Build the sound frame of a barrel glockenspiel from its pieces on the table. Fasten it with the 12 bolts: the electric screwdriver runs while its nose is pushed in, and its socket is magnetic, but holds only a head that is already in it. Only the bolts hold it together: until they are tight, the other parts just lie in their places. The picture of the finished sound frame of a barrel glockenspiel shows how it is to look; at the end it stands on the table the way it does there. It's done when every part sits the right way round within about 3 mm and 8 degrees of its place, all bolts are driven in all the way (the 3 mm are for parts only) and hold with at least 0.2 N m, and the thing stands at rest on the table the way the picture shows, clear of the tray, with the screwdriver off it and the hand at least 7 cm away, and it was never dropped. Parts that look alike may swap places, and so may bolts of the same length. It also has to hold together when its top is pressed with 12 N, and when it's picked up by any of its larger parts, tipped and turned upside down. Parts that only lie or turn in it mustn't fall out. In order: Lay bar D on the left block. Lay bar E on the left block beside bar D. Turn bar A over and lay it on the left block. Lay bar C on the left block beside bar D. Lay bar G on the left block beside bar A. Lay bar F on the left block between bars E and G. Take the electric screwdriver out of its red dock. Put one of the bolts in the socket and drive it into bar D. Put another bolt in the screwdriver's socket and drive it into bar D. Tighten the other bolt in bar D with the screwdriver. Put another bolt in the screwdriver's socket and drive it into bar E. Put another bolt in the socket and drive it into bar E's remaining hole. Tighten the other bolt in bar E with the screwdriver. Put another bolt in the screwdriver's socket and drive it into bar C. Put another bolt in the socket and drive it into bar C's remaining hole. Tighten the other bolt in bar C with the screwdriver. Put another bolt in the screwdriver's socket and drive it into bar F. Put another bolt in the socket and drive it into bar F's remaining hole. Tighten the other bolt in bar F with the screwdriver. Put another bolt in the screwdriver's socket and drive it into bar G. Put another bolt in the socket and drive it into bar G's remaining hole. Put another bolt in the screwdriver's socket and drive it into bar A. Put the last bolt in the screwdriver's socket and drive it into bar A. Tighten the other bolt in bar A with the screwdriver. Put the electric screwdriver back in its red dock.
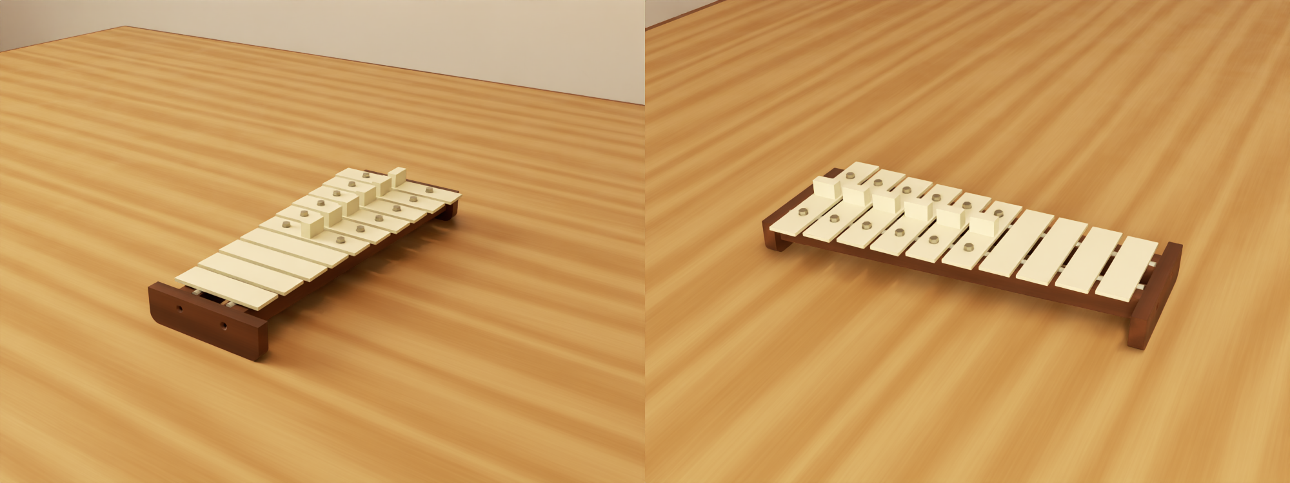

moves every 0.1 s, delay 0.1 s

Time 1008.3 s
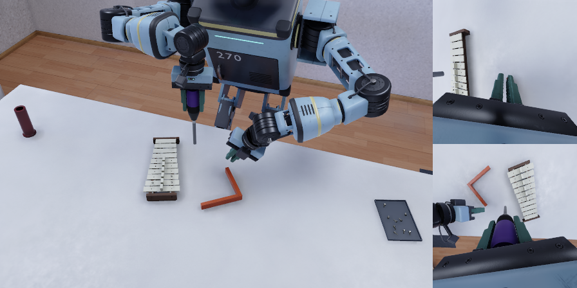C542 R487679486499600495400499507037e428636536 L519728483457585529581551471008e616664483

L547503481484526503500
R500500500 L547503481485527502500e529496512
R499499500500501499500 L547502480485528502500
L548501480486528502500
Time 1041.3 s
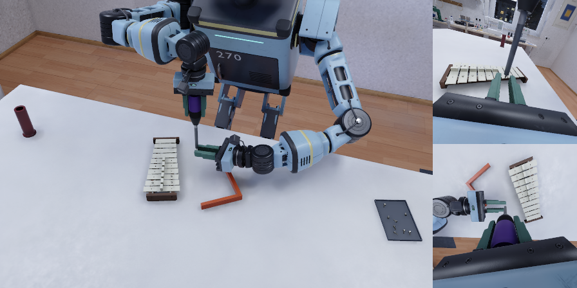C542 R487685486499600496400500507037e427639535 L487721487406513532533500595017e610703495

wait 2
R496498501
R490497502
R483498500 L504500499
R478500495 L507501498500500499500
R471503487 L501502502498502496500
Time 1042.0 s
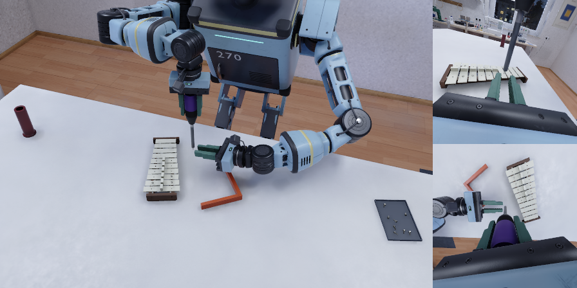C542 R482685486500600496400500507037e423640538 L488721487406513532533500595017e611703495

R464505480 L491503509496503492500
R460507478e492504506 L476505518494505488500
R458508478 L466507525492507484500e461465475
R461507478e495505503 L461507528490508482500
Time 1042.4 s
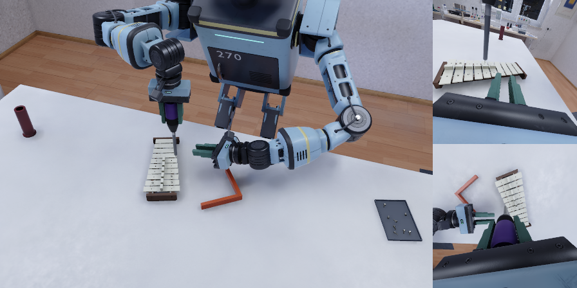C542 R466687477500600496400500507037e419642540 L481723492411528537538501592017e601691487

R467511482 L463511528491508481483
R478507486 L464502522491508483500
R488517494 L469509524492508483500
R496513498 L474505518493506487500
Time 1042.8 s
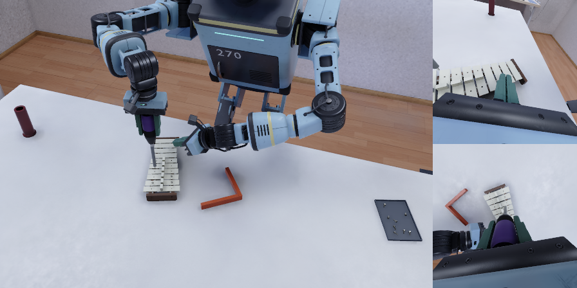C542 R453693470500600496400500507037e418646540 L465727503428555542550501586000e575674482

R500509500 L482506514495504490500
R501506500 L490510508497503494500
R501504500 L495513504
R500502500 L499512501
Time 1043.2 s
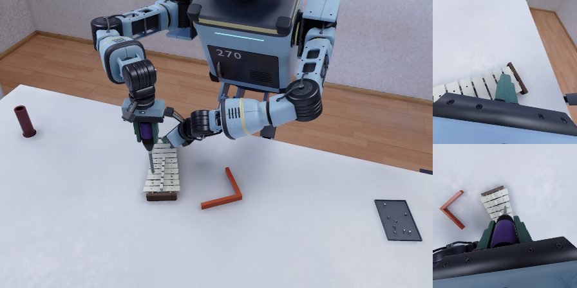C542 R453697470499600496400500507037e418648540 L457731508438567542556499583000e565671484

R500501500 L500509500
L500507501
L501507501
L501508500
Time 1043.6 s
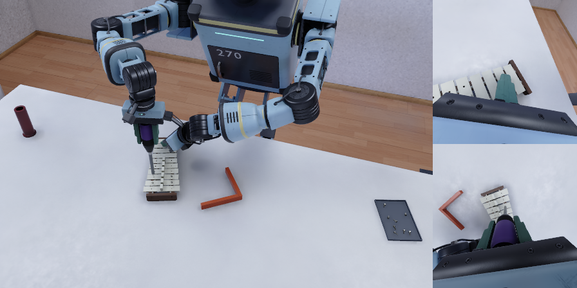C542 R453698470499600496400500507037e418648540 L457733509438566542555500583000e565673485

hold
hold
R500499500 L502508500499500498500
hold
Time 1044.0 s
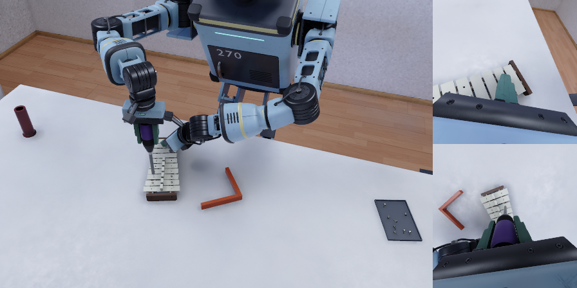C542 R453698470499600496400500507037e418648540 L457733509437566542555500583000e565673485

hold
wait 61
R500500500
R500502499
R499503499
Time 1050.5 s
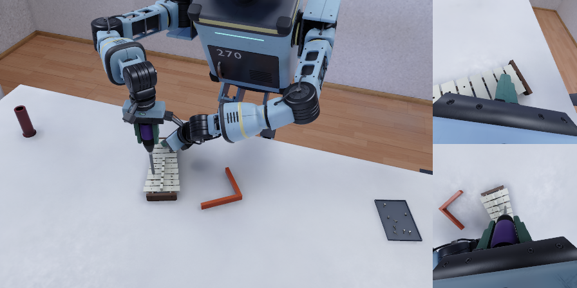C542 R453698470499600496400500507037e418648540 L457733508437566541555500583000e565673485

R499502499
hold
hold
hold
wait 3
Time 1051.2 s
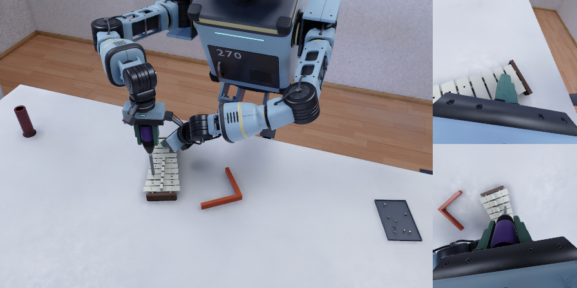C542 R453699470499600496400500507037e418648540 L457733508437566541555500583000e565673485

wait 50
R500500500
R500501500
R500502500
hold
R500500499
R500499498
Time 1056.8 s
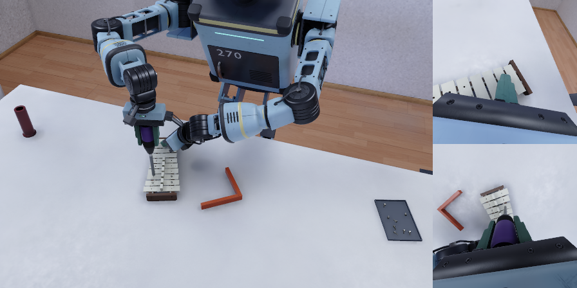C542 R453699470499600496400500507037e418649540 L457733508437566541555500583000e565673485

R500500498
hold
hold
R499500500
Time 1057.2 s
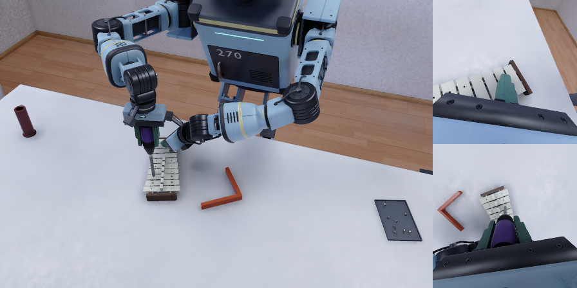C542 R453699469499600496400500507037e418649540 L457733508437566541555500583000e565673485

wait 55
R500499499
hold
hold
hold
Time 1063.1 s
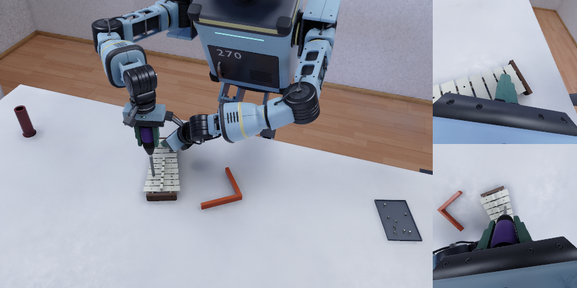C542 R453700469499600496400500507037e418649540 L457733508437566541555500583000e565673485

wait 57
R500501499
R499503500
hold
hold
hold
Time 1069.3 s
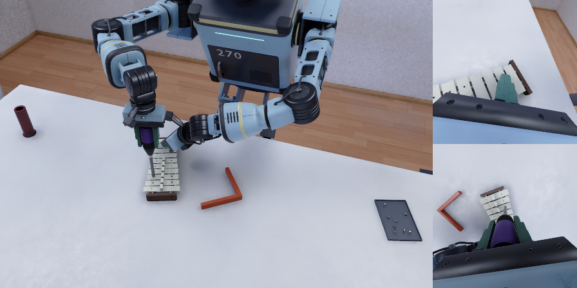C542 R453700469500600496400500507037e418649540 L457733508437566541555500583000e565673485

hold
hold
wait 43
R500501499
R500503499
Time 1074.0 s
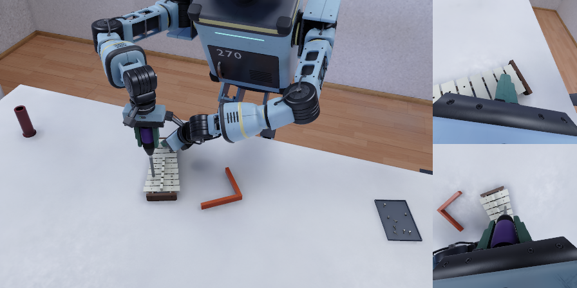C542 R453700469500600496400500507037e418649540 L457733508437566541555500583000e565673485

R500505500
R500506500
R500507500
R500508500
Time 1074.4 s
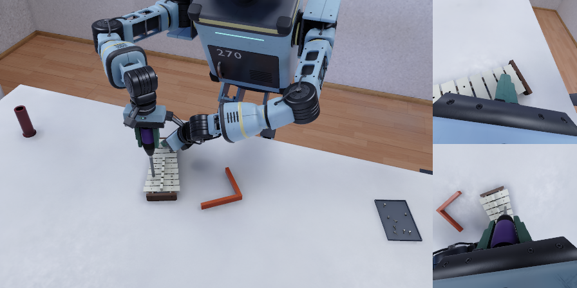C542 R453701469499600495400499507037e418650540 L457733508437566541555500583000e565673485

R500508500
hold
hold
hold
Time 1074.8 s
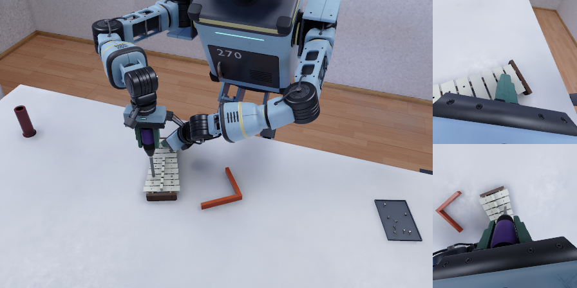C542 R453701469499600495400499507037e418650540 L457733509437566541555500583000e565673485

hold
hold
hold
hold
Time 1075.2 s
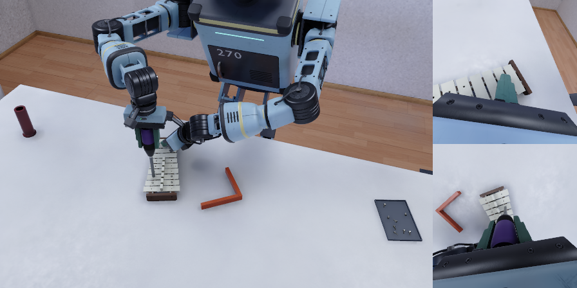C542 R453701469499600495400499507037e418650540 L457733509437566541555500583000e565673485

hold
hold
hold
hold
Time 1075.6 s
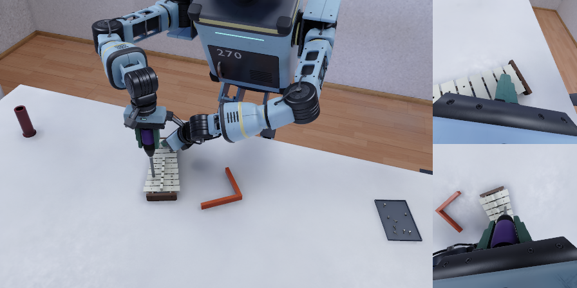C542 R453702469499600495400499507037e418650540 L457733509437566541555500583000e565673485

hold
hold
hold
hold
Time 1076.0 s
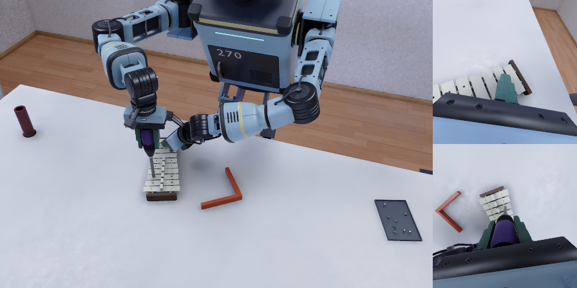C542 R453702469499600495400499507037e418650540 L457733509437566541555500583000e565673485

hold
hold
hold
hold
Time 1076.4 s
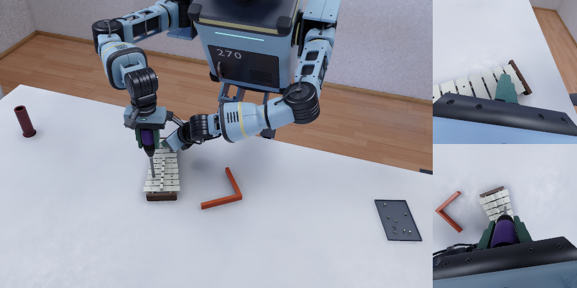C542 R453702469499600495400499507037e418650540 L457733509437566541555500583000e565673485

hold
hold
hold
hold
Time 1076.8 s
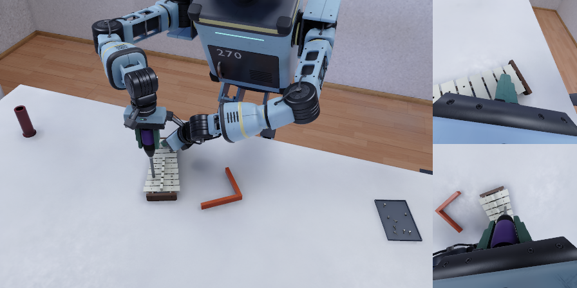C542 R453702469499600495400499507037e418650540 L457733509437566541555500583000e565673485

hold
hold
hold
hold
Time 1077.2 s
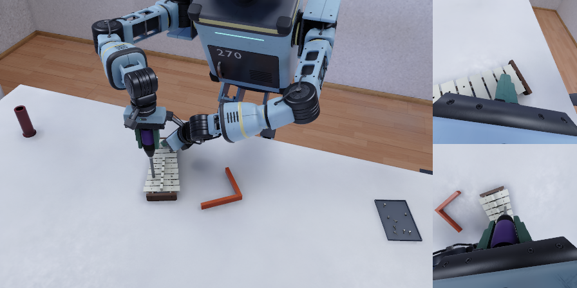C542 R453702469499600495400499507037e418650540 L457733509437566541555500583000e565673485

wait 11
R500503500
R500498500
R500492500
R502487500
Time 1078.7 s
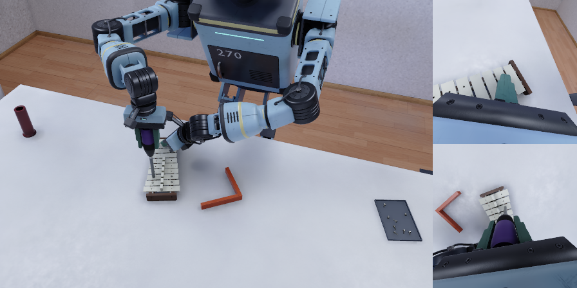C542 R453701469499600495400499507037e418650540 L457733509437566541555500583000e565673485

R508483500
R520489500
R528496500
R528499500
